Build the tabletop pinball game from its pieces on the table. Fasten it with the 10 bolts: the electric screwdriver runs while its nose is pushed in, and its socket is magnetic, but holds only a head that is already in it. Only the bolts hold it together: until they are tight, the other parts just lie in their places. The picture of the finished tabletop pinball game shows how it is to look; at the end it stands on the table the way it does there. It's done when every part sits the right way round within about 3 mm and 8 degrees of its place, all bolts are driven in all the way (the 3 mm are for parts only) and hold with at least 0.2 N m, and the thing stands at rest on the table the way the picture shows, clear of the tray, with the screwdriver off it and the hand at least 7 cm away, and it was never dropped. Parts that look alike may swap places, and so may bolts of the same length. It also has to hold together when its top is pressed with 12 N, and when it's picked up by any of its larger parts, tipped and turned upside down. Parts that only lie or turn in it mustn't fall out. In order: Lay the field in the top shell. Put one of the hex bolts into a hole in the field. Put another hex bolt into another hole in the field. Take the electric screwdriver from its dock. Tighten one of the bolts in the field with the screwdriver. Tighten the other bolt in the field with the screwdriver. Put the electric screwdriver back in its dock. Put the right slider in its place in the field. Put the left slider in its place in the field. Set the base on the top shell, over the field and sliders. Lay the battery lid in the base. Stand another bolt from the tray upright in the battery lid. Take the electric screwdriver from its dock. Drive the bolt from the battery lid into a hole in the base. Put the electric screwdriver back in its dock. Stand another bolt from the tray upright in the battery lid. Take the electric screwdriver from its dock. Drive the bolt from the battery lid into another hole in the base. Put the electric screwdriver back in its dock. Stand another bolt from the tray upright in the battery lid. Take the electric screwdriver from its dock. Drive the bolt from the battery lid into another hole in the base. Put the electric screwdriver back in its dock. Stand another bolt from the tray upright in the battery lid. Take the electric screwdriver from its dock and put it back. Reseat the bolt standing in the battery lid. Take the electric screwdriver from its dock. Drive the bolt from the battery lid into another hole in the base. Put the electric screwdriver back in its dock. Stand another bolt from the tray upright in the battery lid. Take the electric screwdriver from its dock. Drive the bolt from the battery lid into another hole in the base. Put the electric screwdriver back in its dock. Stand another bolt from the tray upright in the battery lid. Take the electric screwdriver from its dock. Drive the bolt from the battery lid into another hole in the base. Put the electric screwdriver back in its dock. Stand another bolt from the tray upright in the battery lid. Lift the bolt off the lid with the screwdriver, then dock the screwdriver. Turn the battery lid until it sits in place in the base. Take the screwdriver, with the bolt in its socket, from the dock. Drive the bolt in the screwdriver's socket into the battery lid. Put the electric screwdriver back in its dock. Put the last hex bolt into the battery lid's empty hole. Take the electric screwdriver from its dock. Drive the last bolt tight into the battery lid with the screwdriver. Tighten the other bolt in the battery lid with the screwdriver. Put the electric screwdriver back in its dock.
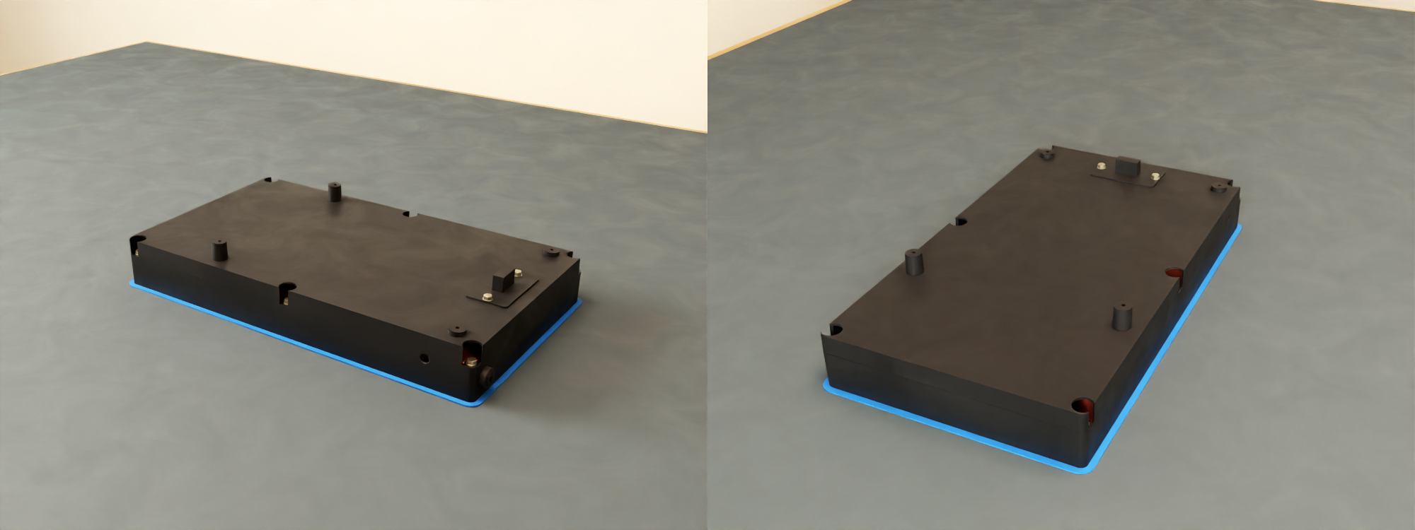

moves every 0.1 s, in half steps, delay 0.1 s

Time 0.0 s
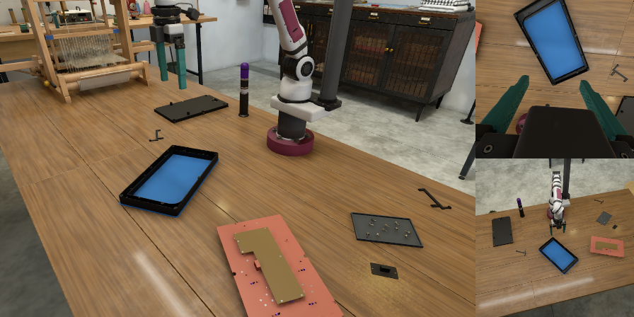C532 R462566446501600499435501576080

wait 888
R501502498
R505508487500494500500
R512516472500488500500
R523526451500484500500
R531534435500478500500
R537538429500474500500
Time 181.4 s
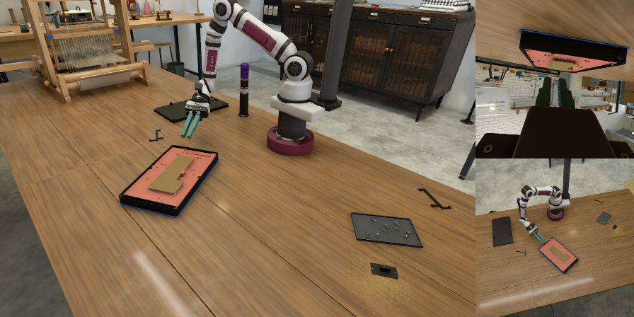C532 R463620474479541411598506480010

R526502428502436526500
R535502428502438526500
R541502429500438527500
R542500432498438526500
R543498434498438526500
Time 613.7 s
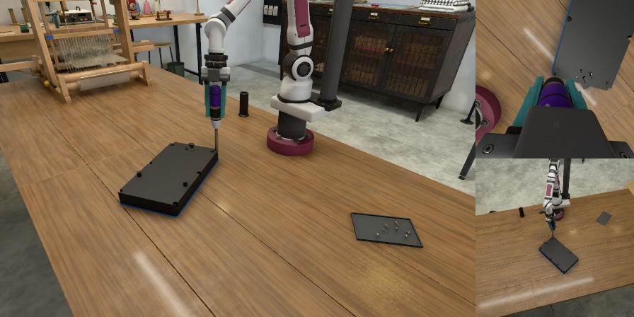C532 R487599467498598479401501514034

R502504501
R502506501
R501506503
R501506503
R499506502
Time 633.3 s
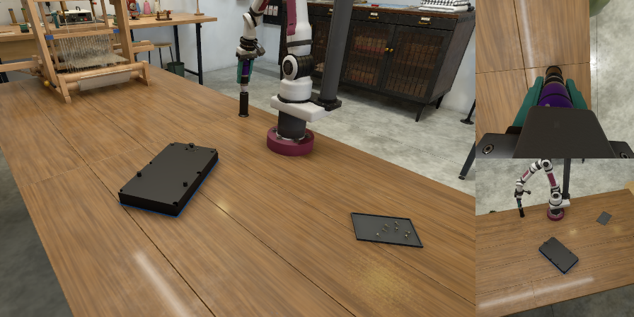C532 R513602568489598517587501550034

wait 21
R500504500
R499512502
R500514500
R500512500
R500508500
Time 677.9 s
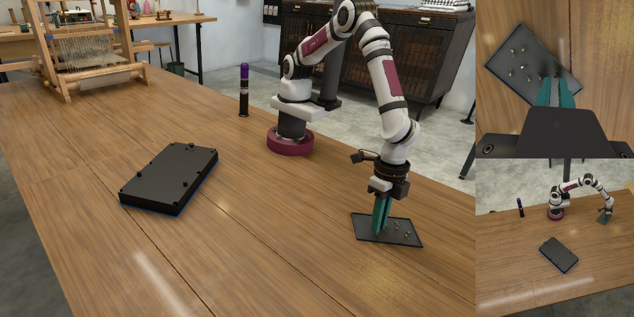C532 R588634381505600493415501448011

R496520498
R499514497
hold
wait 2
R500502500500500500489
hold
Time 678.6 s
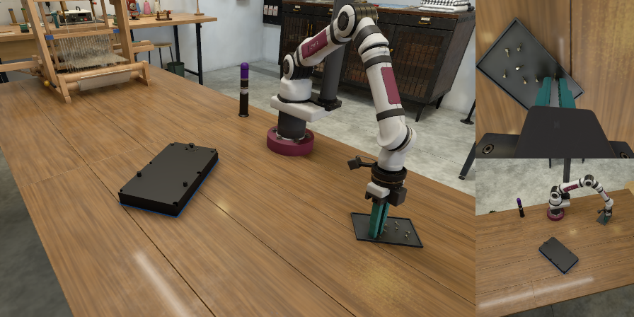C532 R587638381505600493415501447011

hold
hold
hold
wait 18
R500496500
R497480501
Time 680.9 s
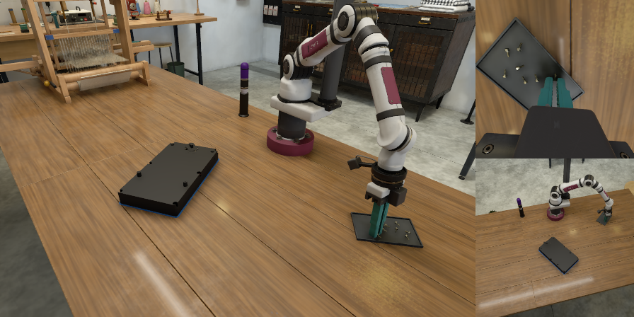C532 R587638381505600493415501447006

R480468503503500504500
R448468505505504512500
R419474508508506520500
R405480514510506523500
R400484520512506524500
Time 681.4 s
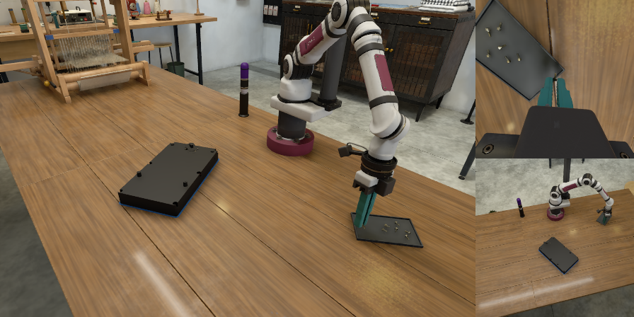C532 R574630383496600497414495449006

R399486522514506525500
R399486527517506524500
R396484532517508524500
R396484536517508524500
R397488539519506523500
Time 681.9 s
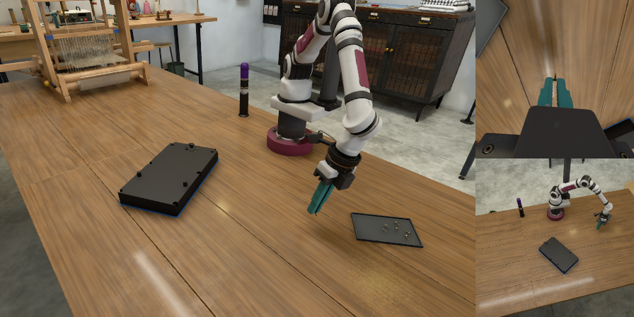C532 R546626390477597511413484453006

R400492541520506522500
R406490546521506520500
R408488552521506520500
R408488556524506519500
R409490559525506517500
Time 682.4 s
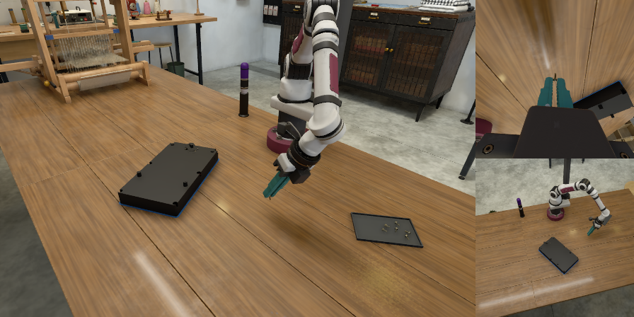C532 R520623403462587530414478455006

R413490561526508515500
R413488564526506515500
R415486569527506514500
R420486573528506512500
R427488577529506510500
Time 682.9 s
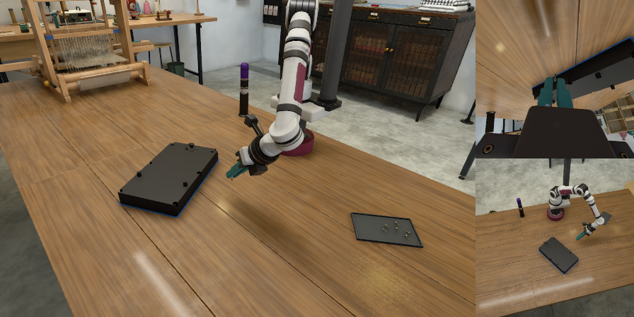C532 R497620421455573552413479455006

R432488580529506508500
R436490582529508508500
R439492583530508507500
R443490585531506505500
R447488590530506502500
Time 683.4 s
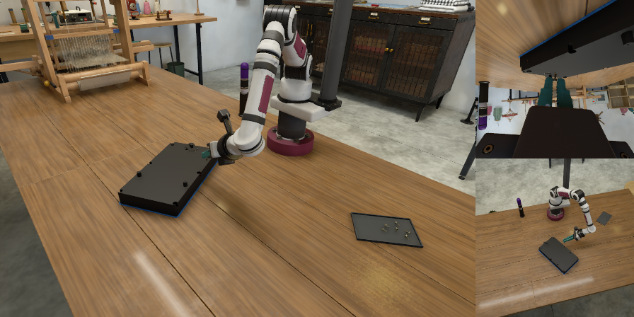C532 R479617443456554572411486456006

R451488592531506500500
R456494590530506498500
R466508579526506498500
R477520558521504499500
R490530529512502499500
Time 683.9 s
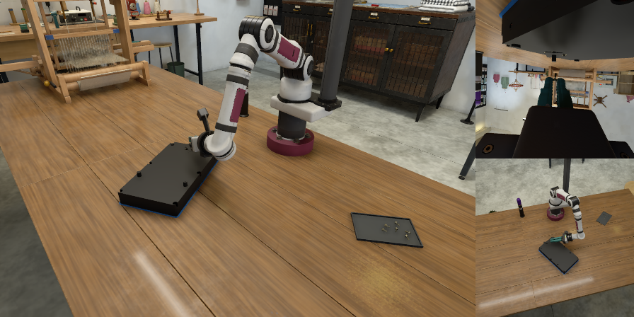C532 R468616466462534586408498460006

R497528505
R500516500
hold
hold
hold
hold
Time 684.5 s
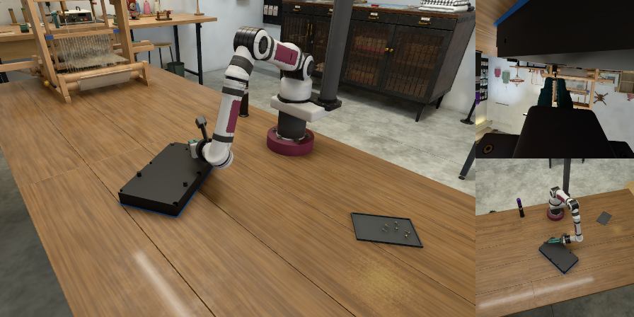C532 R467621468462532587408499460006

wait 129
R500504500
R501510503
R501514503
R501514503
R501510503
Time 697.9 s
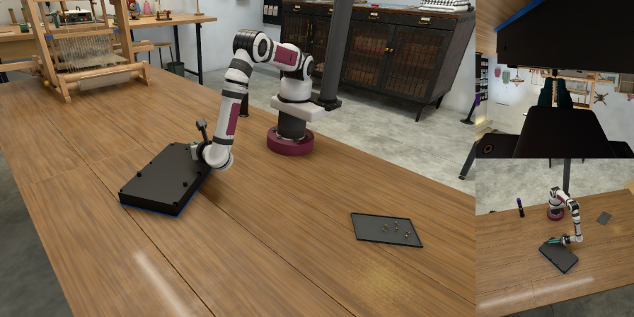C532 R467623469462532587408499460006

R500506500
R500504500
hold
hold
R503500499
hold
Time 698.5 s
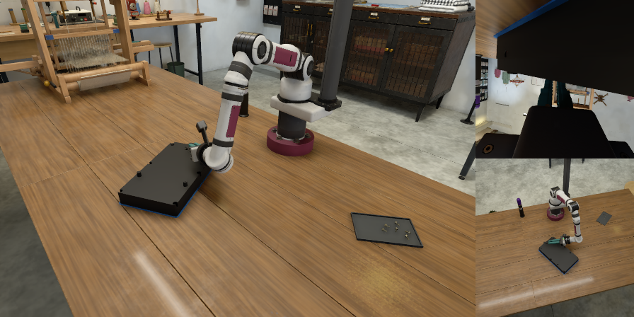C532 R467625469462532587408500460006

R502500501
hold
R497502501
hold
R499500497
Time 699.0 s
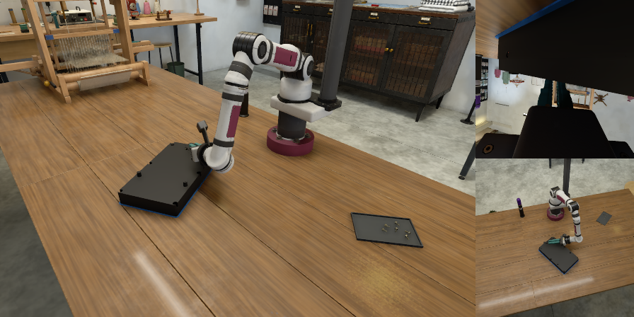C532 R467625469462532587408500460006

hold
hold
R499502502
hold
hold
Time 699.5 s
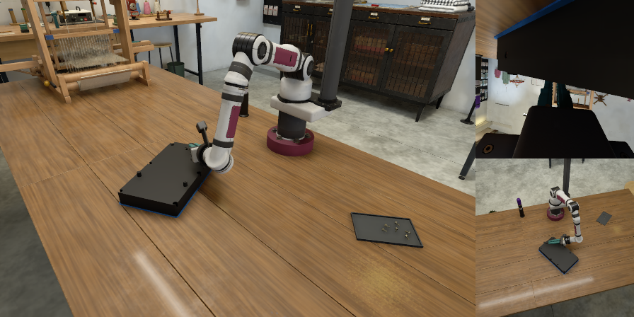C532 R467625469462532587408499460006

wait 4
R501500498
R502502496
R504502497
R503502499
hold
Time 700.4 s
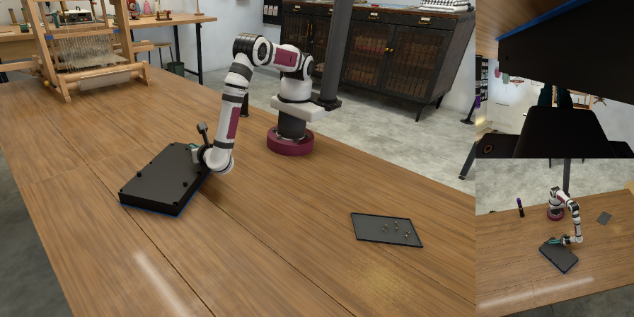C532 R468625468462532587408499460006

R500502500
R500502500500500500514
R500500500500500500504
hold
hold
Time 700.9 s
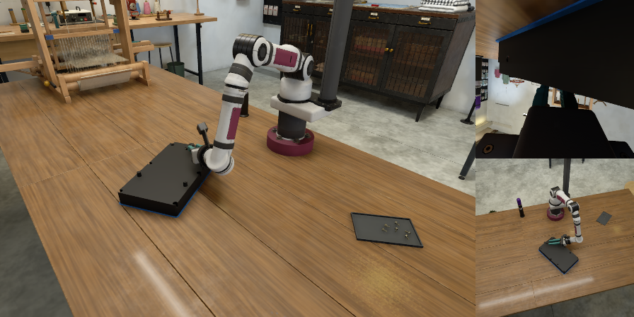C532 R468626468462532587408499460010

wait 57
R503496495
R506488485
R506472480
R506450485500502500500
R510442503493514505500
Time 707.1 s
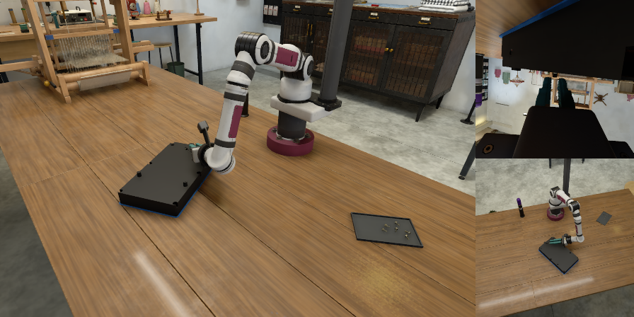C532 R469623466462532587408499460010

R522452532482536513500
R529462553477552519540
R532466561476556521540
R531470563476558524540
R528470564478558525540
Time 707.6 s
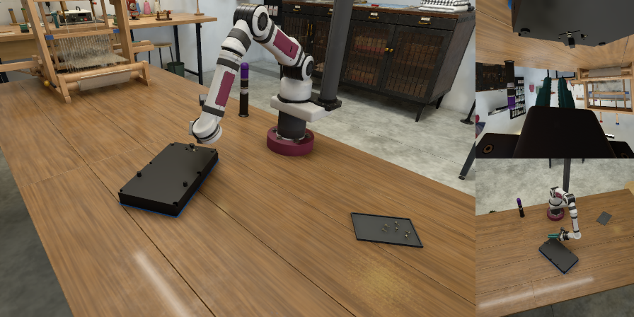C532 R475610475487544589402483494014

R527470566478560525528
R526470563479558528500
R529470562483558529500
R529470562484558528500
R529470562484558530500
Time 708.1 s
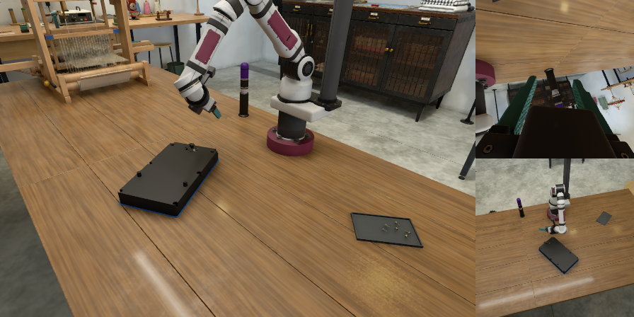C532 R483602493519562576420464549056

R529470562486558531500
R529472562489558530500
R531472563491558531500
R532472564493556532500
R532476564494556533500
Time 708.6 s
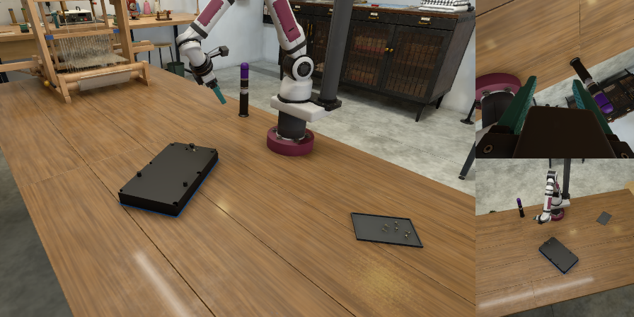C532 R491594510533580551470458586056

R532480564494558533500
R533480562496558534500
R533480562499556533500
R532484564501556532500
R532488564503558533500
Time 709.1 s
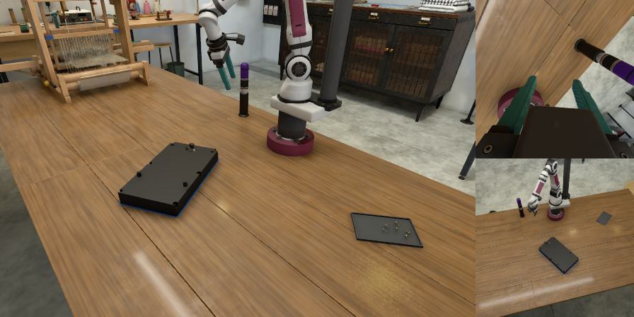C532 R501588526526592529531464588056

R532490561505558534500
R532494561506558532500
R532498561509556531500
R530500560510556532500
R528506559512558533500
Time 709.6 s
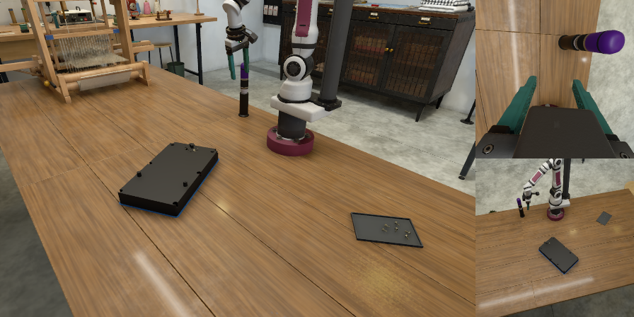C532 R510587543508597522581481556056

R525514560512554529500
R519524559510544523500
R509536556510532516500
R498542553
R491544547504504502500
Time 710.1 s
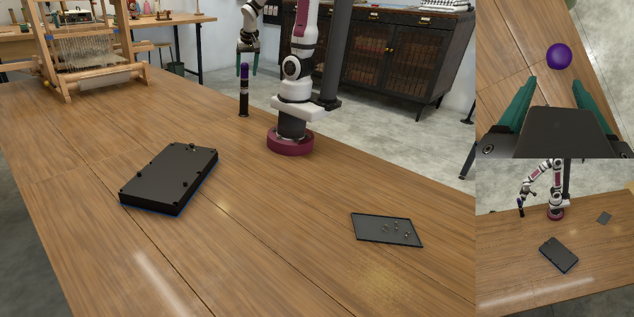C532 R515593558495596529599501515056

R493542539
R496538529
R496532521
R497524514
hold
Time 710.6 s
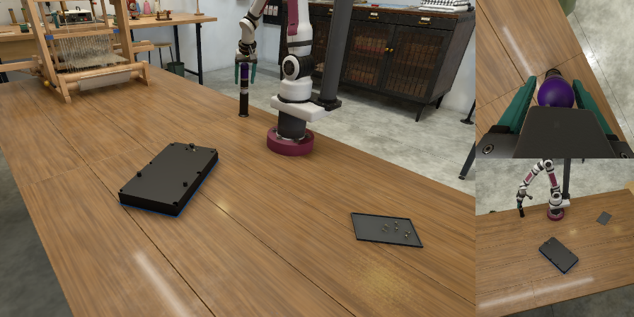C532 R514603567495595530599501513056

R499502502500500500460
R500500500500500500460
R500500500500500500460
R500500500500500500460
R500500500500500500490
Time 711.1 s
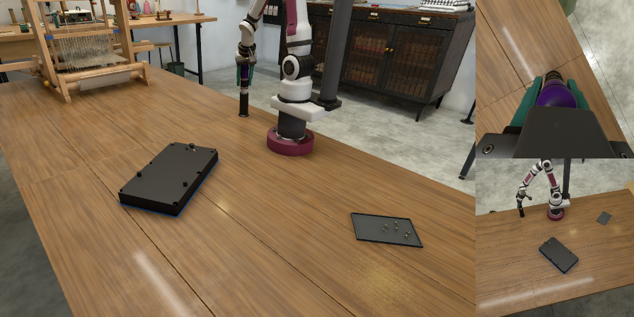C532 R514605568495595530599501513034

R498500499502500501490
R498500499502500501490
hold
hold
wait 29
R499498502
